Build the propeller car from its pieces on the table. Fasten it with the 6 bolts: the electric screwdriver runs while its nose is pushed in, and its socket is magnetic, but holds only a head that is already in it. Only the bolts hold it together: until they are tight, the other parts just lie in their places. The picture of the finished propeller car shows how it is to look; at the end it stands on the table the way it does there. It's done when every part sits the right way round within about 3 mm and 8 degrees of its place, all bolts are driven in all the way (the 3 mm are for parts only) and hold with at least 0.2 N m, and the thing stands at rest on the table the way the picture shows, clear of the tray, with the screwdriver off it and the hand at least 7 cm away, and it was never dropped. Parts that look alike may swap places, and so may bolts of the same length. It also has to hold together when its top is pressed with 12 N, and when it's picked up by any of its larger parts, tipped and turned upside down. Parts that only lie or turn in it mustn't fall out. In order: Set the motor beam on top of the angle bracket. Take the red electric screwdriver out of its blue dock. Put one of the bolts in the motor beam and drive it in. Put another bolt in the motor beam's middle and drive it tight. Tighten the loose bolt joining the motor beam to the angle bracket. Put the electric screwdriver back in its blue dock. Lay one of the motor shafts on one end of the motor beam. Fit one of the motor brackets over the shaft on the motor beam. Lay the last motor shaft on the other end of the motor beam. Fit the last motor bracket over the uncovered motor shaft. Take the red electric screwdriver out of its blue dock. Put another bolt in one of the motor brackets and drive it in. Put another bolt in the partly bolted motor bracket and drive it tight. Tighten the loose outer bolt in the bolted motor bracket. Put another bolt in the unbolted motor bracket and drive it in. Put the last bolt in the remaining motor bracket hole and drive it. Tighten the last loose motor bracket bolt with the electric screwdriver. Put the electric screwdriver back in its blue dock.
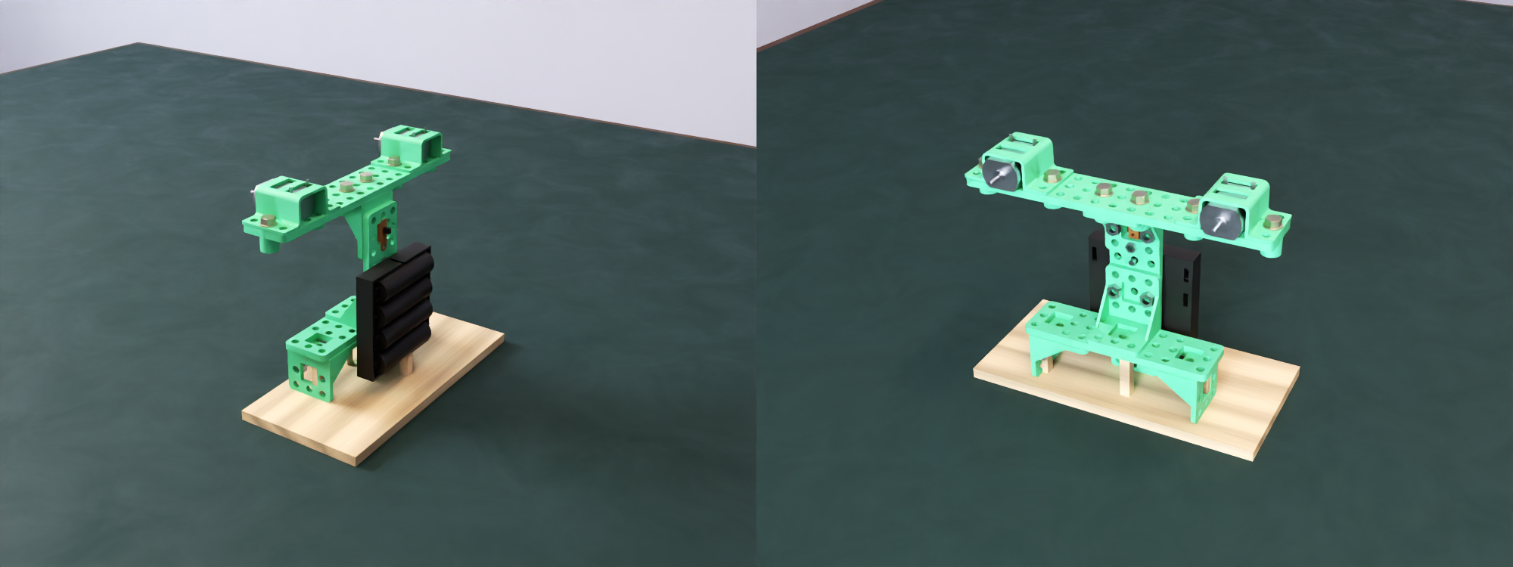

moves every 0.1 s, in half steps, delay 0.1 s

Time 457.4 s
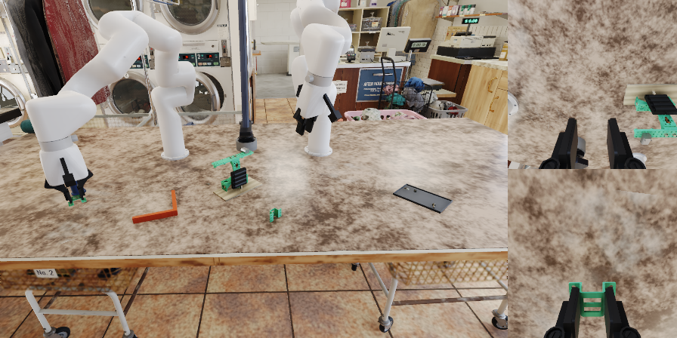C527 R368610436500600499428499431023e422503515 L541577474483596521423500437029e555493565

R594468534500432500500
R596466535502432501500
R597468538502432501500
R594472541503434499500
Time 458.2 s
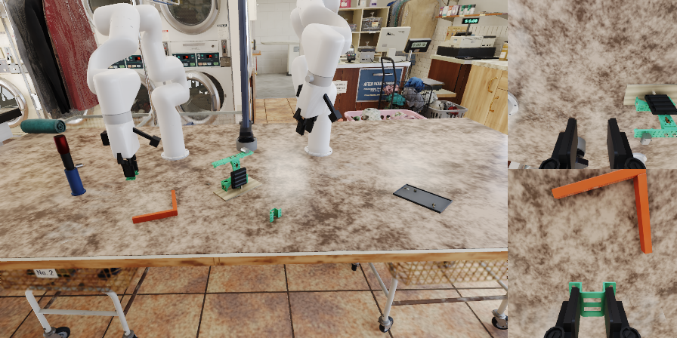C527 R406599450500600499513499401023e397492545 L542577474483596521423500437029e555493565

R593474538503434499500e456508519
R594476539502432501500
R591480537502434501500
R594484539501432498500
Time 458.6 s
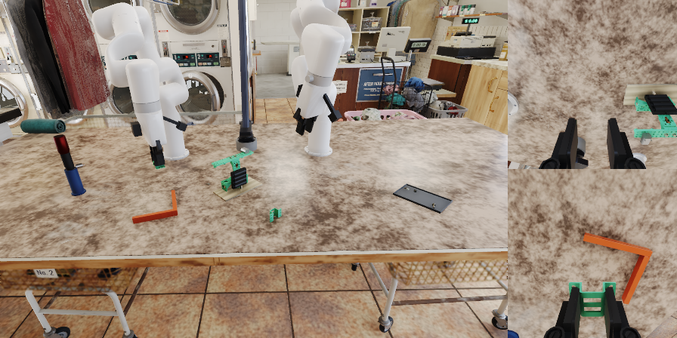C527 R428593460500600500564500423023e387493550 L541577474483596521423500437029e555493565

R591486537501434498500e490504489
R594488539501434498500
R595486537500436500500
R596484535500434500500
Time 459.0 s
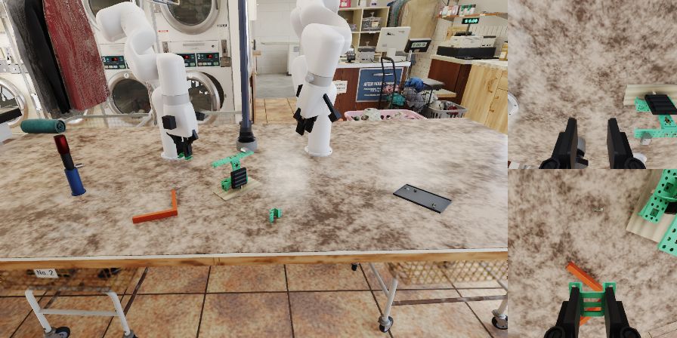C527 R448590468500600500593500462023e387493547 L541577474483596521423500437029e555493565

R594486534500434500500e522496477
R595490537501434498500
R595492537501434498500
R593494538501434498500
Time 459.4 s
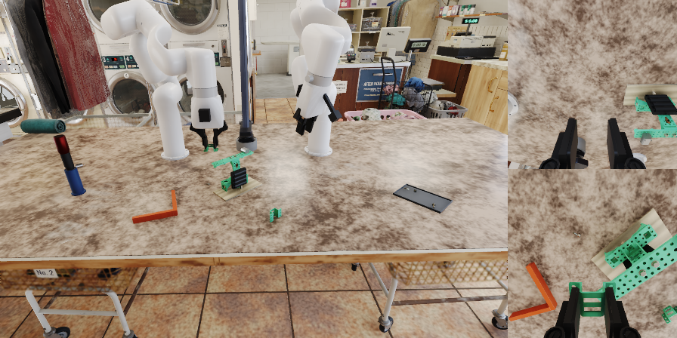C527 R468588475500600501599500510023e393492543 L541577474483596521423500437029e555493565

R594496539500434500500
R589498536500438500500
R574504530501448498500
R556510521501460498500
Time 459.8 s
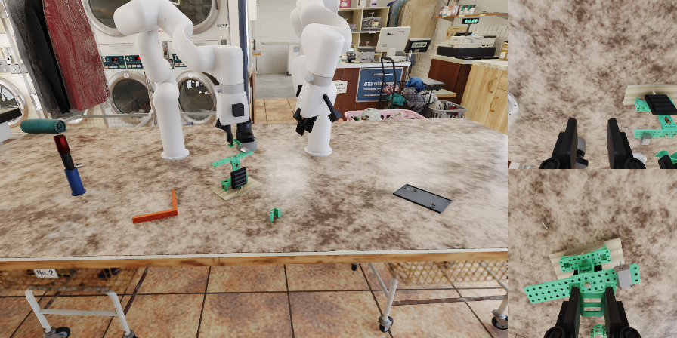C527 R487587483500600501585500552023e406491543 L541577474483596521423500437029e555493565

R539518516501472498500
R521522507501484498500
R506524501
R500518500
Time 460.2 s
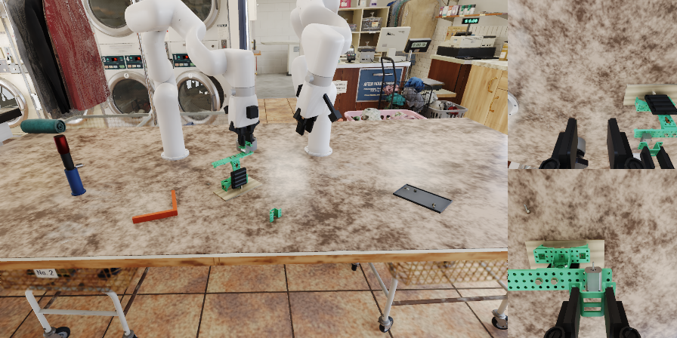C527 R492591485500600501577499564023e412491544 L541577474483596521423500437029e555493565

R500510500498500499500
hold
hold
hold
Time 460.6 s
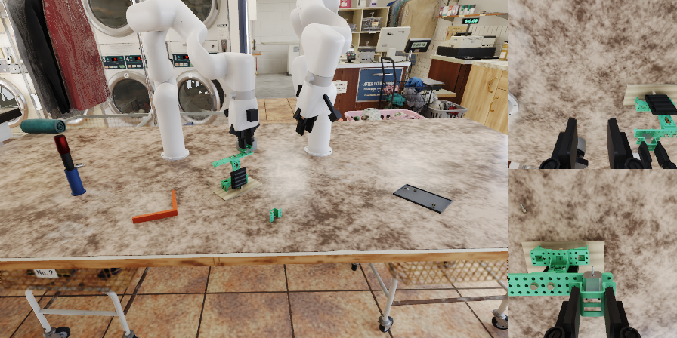C527 R492593485500600501577499564023e414491544 L541577474483596521423500437029e555493565

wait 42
R500502500
hold
R500504500
R500504500
R499506502
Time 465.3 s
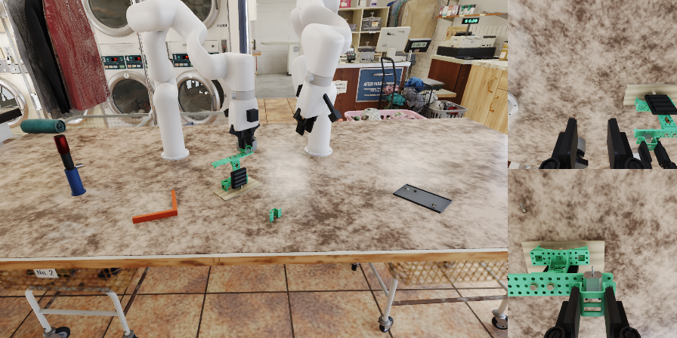C527 R493593485500600501577499564023e414491545 L541577474483596521423500437029e555493565

R500506500
R500506500
R500506500
R500504500
